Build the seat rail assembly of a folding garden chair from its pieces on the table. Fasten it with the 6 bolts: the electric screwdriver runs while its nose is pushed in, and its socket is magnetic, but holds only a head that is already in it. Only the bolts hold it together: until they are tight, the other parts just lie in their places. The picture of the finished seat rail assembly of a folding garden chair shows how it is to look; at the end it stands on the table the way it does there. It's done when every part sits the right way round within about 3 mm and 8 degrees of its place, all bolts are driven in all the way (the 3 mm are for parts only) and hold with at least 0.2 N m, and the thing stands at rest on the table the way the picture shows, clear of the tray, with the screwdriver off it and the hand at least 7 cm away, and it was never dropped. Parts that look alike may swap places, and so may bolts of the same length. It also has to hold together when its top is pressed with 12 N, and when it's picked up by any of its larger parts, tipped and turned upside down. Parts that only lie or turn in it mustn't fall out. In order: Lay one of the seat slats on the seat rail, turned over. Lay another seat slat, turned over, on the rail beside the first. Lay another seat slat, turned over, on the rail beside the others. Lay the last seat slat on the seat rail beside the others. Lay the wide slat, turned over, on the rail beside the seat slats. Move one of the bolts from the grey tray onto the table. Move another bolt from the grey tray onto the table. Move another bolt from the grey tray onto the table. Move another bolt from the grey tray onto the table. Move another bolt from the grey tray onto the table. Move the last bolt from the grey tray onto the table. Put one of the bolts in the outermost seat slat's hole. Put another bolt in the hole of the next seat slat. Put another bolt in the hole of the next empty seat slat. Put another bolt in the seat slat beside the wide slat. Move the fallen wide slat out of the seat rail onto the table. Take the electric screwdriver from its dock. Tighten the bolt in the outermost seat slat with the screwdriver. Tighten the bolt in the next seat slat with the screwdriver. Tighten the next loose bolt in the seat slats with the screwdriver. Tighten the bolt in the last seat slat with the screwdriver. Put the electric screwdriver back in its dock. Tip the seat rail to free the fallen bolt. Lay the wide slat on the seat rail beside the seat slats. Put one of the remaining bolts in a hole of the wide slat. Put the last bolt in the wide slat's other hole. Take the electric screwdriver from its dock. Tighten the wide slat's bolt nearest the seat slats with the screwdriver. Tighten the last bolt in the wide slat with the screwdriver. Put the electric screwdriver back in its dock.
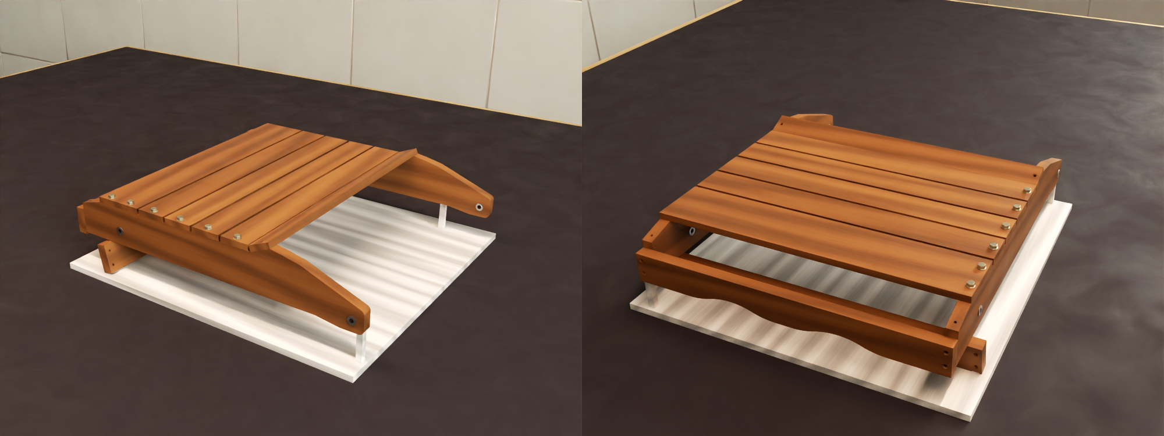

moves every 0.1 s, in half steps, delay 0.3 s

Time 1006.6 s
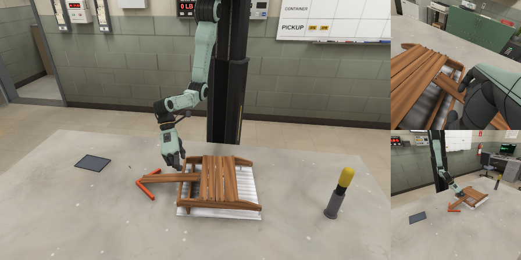C532 R484670453533594503492506401030t522523629i522590630m508552590r486548579e503629558

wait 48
R500494500
R501482498
R509470489501502506500
R524460473502504514500
R538458459503504522500
R547460451503506528500
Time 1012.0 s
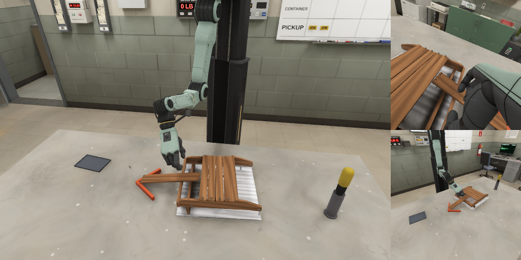C532 R484668453533594502491506401030t522523629i522590630m508552590r486548579e503629558

R546466452503506528500
R539472457501506524500
R531480468501504518500
R519486479500502513500
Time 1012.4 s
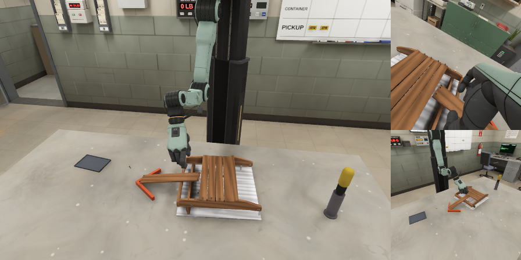C532 R491660444518598503487506401030t522523629i522590630m508552590r486548579e506628552

R510492490
R504496495499500502500
hold
hold
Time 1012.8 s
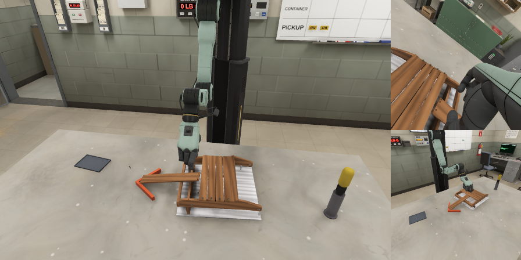C532 R497655437503600504483505402030t522523629i522590630m508552590r486548579e511626545

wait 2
Rt500498504i499504506
Rt501489514i498514516
Rt502476519i498526518
Rt500470513i499528510
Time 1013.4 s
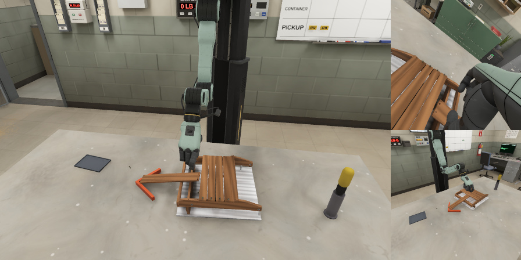C532 R498655436502600504483504402030t522523629i522590631m508552590r486548579e511625545

Rt497478504
Rt496490499
Rt497496499i500502500
hold
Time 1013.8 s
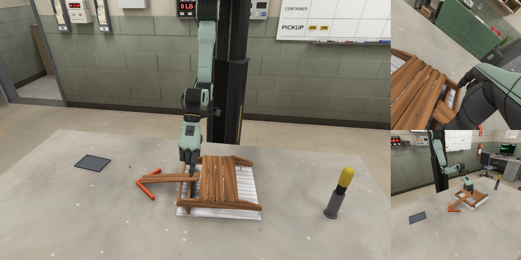C532 R498655436502600504483504402068t524499649i519618649m508552590r486548579e511625545

Rt499503501i500495502
Rt500509501i500489502
Rt500511501i500490501
Rt500511500i500491500
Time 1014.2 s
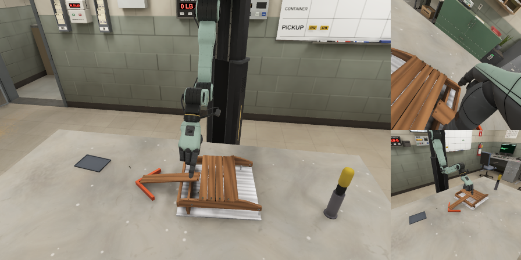C532 R498655436502600504483504402082t519487648i519625648m508552590r486548579e511625545

Rt500510500i500492500
Rt500510500i500490500
Rt500510500i500490500
Rt500501500i500499500
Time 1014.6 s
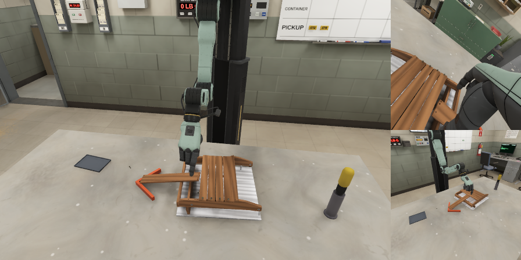C532 R498655436502600504483504402064t519499649i519613650m508552590r486548579e511625545

Rt501511500i501490500m500500498r500500498
Rt501523498i502477498m500499496r500500496
Rt502535494i503466494
Rt499494500i499507500m500500502r500500502
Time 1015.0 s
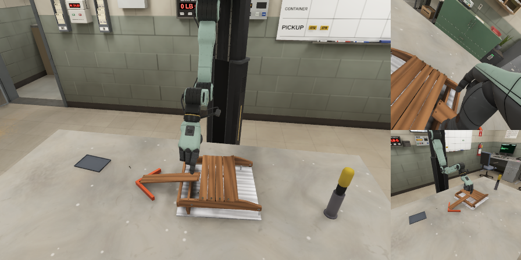C532 R498655436502600504483504402049t519510649i519603650m508552590r486548579e511625545

Ri498519502m500500503
hold
Rt500493500m500501501
hold
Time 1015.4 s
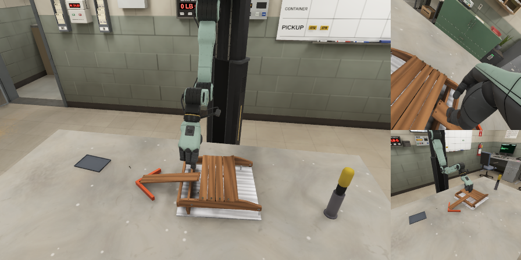C532 R498655436502600504483504402023t520527648i520586649m508552588r486548578e511625545

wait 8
R500502500
R500510500
R500518503
R499524502
